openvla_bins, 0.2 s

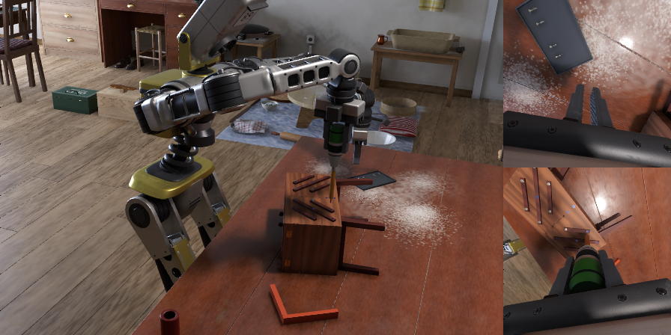R 209 -53 1459, -2 91 42, 86 23 -45, 37. L 347 -27 1950, -2 91 41, -13 40 -91, 12. Base. Camera 885, 2 -91 -41

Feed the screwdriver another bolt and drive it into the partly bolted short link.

128 128 128 128 128 128 0 132 130 136 129 83 108 29 128 128 128
